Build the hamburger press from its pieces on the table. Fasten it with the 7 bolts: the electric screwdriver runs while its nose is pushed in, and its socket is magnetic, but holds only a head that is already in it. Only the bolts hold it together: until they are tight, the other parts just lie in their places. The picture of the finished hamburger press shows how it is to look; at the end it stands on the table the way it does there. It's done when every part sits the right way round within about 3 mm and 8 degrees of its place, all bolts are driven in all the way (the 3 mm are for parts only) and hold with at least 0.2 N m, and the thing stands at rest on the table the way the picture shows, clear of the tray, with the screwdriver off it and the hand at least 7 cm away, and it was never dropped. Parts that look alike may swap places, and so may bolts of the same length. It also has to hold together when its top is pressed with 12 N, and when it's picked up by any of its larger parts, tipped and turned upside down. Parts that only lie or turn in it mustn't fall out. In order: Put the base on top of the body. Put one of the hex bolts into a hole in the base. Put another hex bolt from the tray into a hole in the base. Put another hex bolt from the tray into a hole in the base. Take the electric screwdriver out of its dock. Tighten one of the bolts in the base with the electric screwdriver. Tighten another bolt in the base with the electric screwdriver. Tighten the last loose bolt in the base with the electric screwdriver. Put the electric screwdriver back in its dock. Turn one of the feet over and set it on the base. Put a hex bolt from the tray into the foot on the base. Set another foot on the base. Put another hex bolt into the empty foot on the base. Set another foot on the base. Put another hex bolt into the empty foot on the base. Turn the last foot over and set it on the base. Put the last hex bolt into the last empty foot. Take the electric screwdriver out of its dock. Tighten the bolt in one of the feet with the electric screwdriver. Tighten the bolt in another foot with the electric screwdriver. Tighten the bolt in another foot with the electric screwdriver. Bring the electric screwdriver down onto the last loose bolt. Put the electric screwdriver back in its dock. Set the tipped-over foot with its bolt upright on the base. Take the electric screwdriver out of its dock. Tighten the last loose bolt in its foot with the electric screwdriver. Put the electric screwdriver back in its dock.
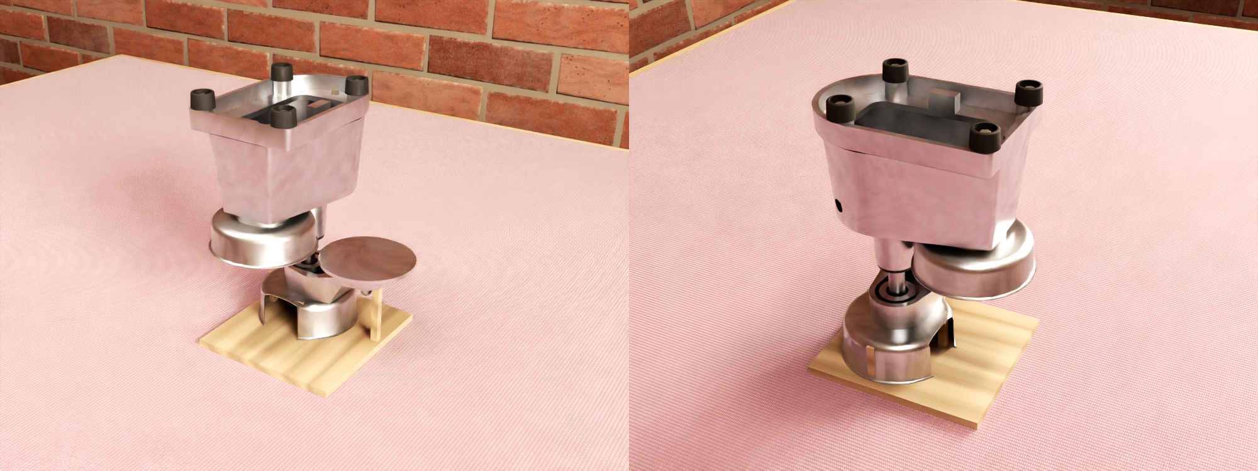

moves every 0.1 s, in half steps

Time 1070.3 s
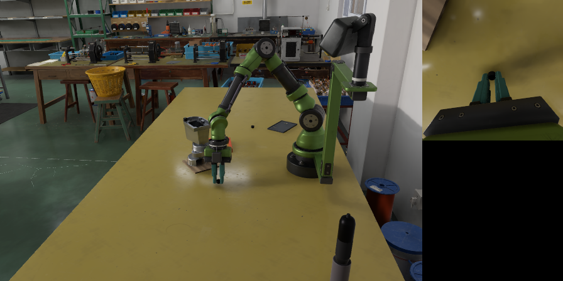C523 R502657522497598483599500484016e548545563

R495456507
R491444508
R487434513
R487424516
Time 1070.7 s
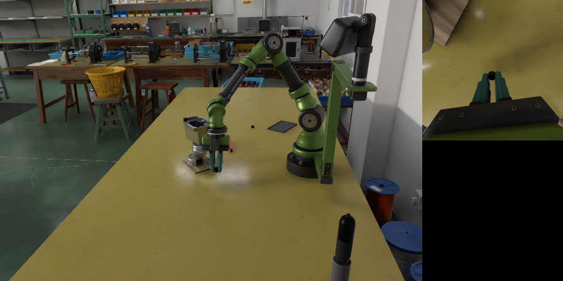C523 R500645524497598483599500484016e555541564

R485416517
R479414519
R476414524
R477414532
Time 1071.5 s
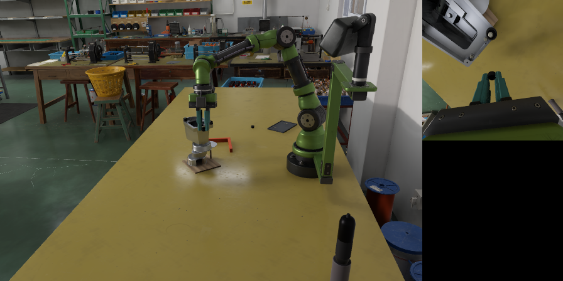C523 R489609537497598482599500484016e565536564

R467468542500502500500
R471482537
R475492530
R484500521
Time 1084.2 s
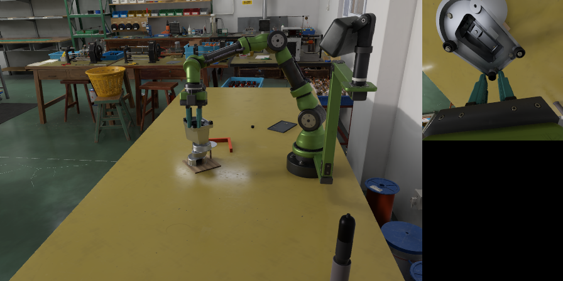C523 R482612547497598483599500483026e559539566

hold
hold
hold
hold
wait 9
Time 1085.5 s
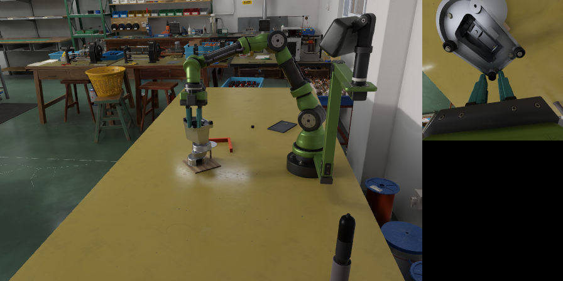C523 R482612547497598483599500483026e559539566

hold
hold
hold
hold
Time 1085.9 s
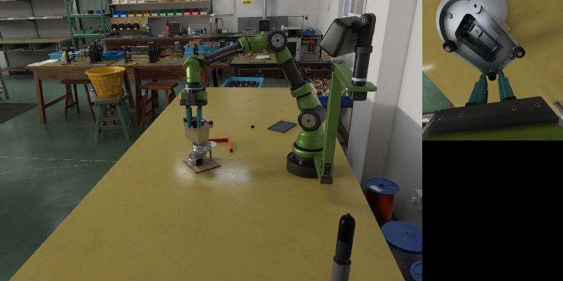C523 R482612547497598482599500483026e559539566

hold
hold
hold
hold
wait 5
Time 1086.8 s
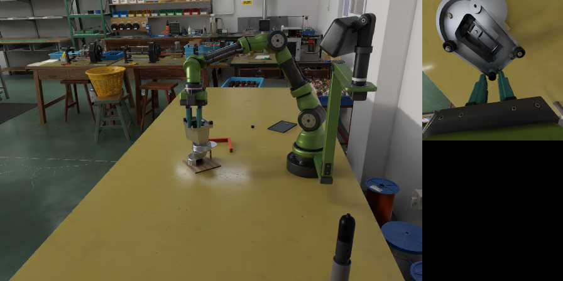C523 R482612547497598482599500483026e559539566

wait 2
R500500500
R500498500
R500496500
R500490500
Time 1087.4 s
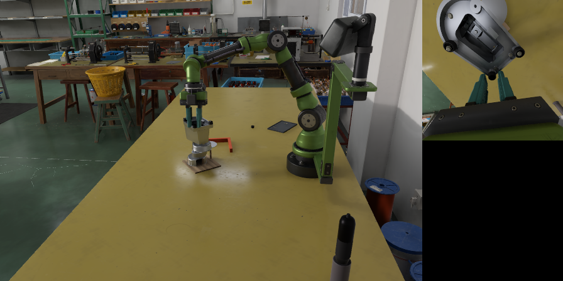C523 R482611547497598482599500483026e559539566

R500484500
R501480502500502500500
R504476505499504498500
R512476511497512497500
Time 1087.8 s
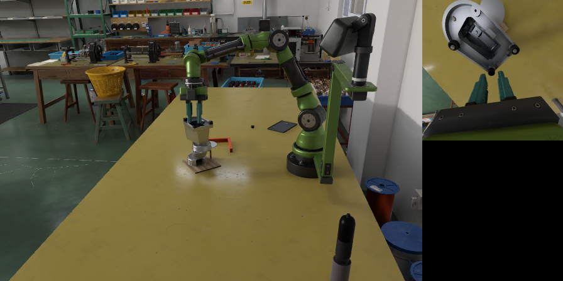C523 R482606547497598482598499481026e560538565

R519478521498520494510
R530480530495530491500
R536482538494538489500
R543484547493548488500
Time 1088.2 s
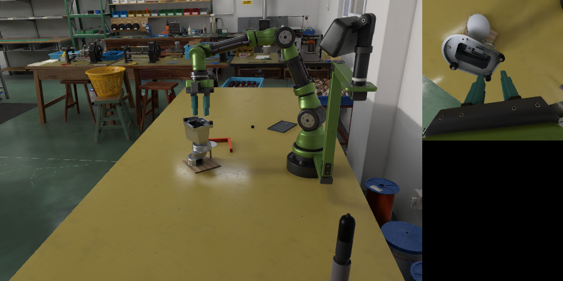C523 R489602555499598479590492457036e566536564

R550488555491556486500
R552492558490558485500
R553496560492558483500
R552498558492558483500
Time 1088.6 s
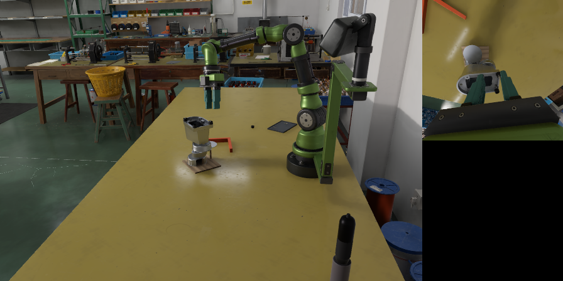C523 R499600566499596473565480427036e575533562

R552500555492558483500
R555504556492560483500
R557506557492560483500
R555508558493558482500
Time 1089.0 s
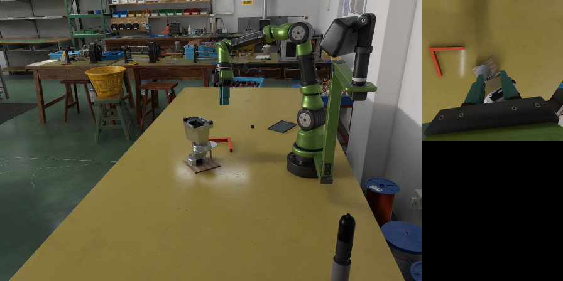C523 R513601580496594467517468407036e580531560

R553508560495558484500
R552510561495558484500
R551512559492560483500
R552514561493560485500
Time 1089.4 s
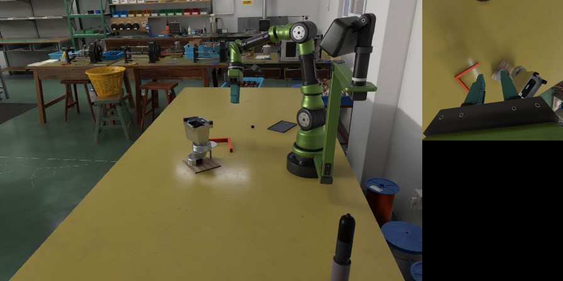C523 R525604594492593464470464412036e583531561

R552516561495558484500
R551520559495558484500
R551522559495558484500
R551522559495560484500
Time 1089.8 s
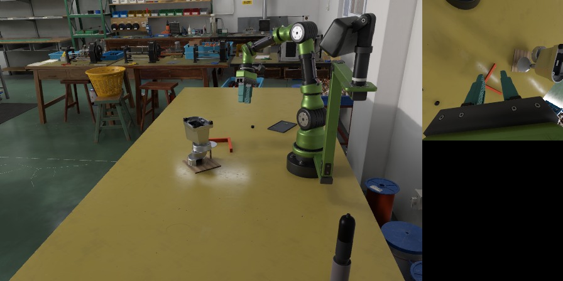C523 R536608607487593465430466437036e584531564

R550524562495560484500e492506519
R552526564496558485500
R550528562496558485500
R552532564496560485500
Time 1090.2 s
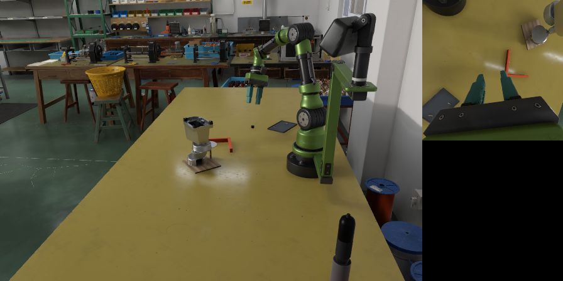C523 R546613619483593467408473471036e583533570

R552534564496560485500e488512533
R554536564496560485500
R557538564497560487500e482518538
R558540566499560486500
